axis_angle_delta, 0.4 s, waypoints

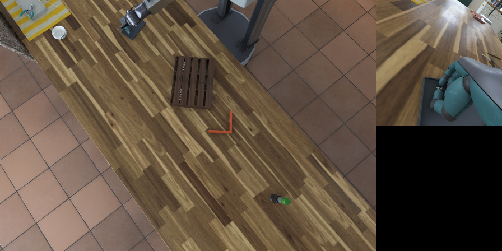R 686 -210 -1, 17 7 -98, -8 -99 -9, 0, tips 18 35 104, 19 60 104, 6 36 87, -8 31 78, -18 32 70. Base. Camera 926 781 1434, -11 -17 -98, -79 61 -2

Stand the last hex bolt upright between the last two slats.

position: 0.0 0.1 -0.4; thumb: 0.0 0.5 -0.2; index: 0.0 -0.5 -0.2; middle: 0.0 -0.2 -0.4; ring: 0.0 -0.1 -0.4; little: 0.1 -0.1 -0.4
